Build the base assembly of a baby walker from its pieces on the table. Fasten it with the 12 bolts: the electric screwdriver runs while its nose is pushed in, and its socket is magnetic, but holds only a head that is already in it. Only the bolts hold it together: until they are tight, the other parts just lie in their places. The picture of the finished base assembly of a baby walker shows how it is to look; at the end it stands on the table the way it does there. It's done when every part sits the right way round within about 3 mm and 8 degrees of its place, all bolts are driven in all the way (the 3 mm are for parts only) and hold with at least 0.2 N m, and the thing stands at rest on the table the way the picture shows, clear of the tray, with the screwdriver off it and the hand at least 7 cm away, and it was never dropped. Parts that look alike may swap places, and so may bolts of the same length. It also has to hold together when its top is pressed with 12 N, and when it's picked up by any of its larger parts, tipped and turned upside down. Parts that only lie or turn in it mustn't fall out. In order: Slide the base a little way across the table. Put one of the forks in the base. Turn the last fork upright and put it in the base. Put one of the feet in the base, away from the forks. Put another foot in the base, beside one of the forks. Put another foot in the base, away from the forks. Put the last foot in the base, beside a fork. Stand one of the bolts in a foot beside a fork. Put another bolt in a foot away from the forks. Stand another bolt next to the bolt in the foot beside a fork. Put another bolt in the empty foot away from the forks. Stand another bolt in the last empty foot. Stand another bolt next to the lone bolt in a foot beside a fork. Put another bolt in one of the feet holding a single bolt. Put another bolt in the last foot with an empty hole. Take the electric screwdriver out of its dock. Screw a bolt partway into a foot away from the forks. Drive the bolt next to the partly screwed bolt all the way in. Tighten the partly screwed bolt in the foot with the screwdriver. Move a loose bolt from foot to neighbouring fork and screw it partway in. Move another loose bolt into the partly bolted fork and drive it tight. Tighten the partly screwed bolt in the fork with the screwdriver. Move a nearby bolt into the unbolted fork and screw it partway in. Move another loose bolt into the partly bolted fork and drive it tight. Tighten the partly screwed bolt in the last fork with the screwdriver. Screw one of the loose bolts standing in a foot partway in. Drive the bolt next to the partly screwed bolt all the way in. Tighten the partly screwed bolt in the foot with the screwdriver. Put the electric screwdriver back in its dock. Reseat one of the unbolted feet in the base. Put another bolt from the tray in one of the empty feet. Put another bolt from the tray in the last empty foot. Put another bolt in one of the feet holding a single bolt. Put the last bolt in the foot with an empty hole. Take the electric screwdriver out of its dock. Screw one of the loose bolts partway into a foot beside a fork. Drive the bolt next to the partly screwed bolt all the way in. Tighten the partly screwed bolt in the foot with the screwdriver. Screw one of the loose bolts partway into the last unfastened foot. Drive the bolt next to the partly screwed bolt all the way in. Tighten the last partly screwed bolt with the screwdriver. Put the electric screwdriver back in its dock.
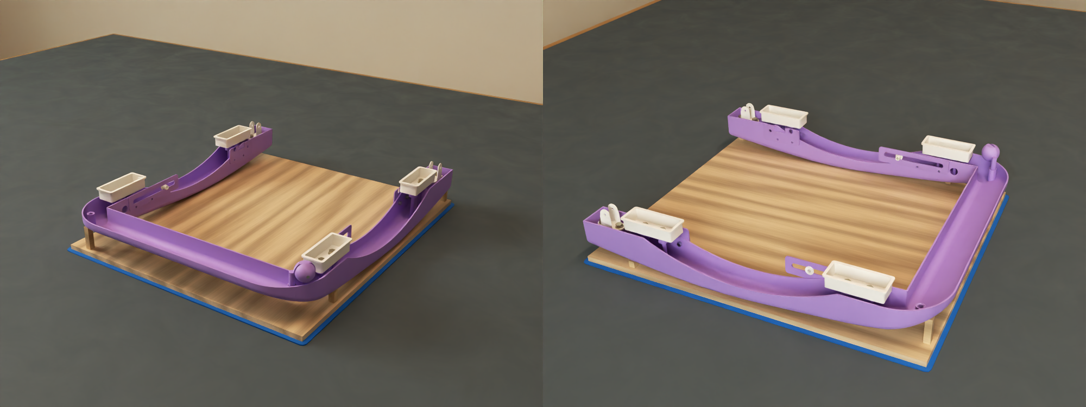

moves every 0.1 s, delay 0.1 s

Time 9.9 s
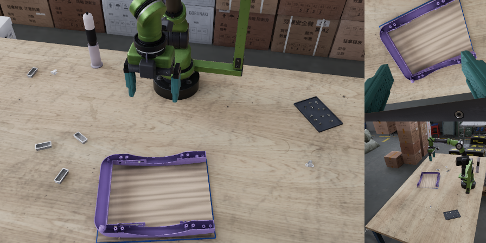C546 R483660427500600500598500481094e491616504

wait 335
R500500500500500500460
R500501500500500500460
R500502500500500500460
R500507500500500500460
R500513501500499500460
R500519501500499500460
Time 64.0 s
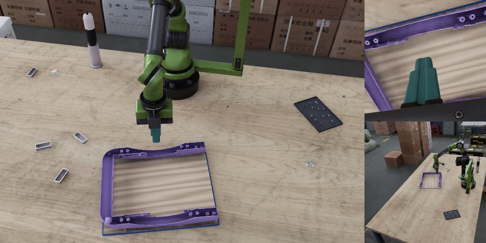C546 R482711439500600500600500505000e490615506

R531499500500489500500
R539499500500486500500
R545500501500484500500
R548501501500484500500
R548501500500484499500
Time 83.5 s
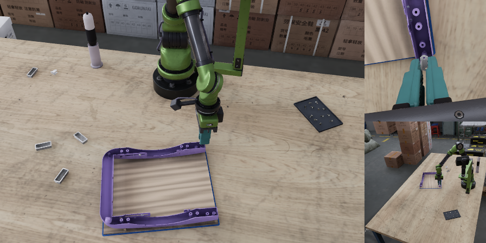C546 R516726451498600501488499599010e495616503

R500500500500500499500
hold
hold
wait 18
R495501499
R490502498
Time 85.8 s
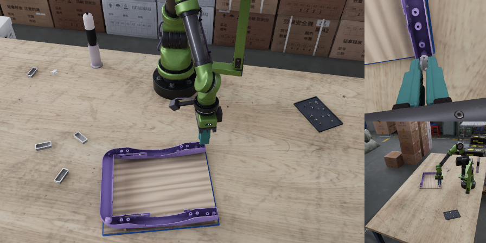C546 R516726451500600501488499599010e494616503

R491503499
R496503500
R498503500
R499504500
R500505500
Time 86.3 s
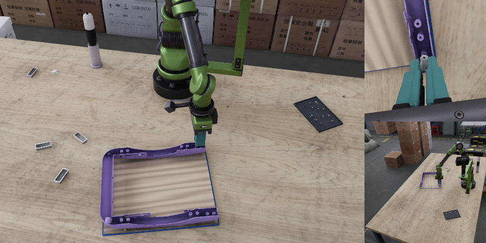C546 R513728450500600501488499599010e493616502

R501505500
hold
hold
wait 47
R499500500501500500500
R499501500502500501500
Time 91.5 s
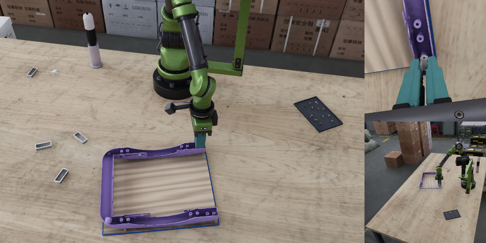C546 R513730450500600501488499599010e493617501

R500501500502500502500
R500501500
hold
hold
hold
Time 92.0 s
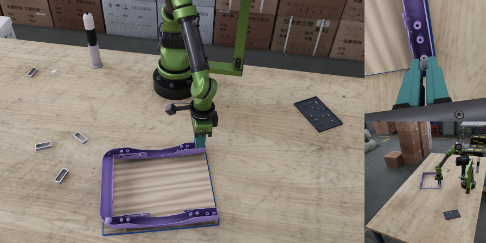C546 R513730450498600503488497599010e494617500

hold
R500500500500500500506
hold
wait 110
R500499500
R500496500
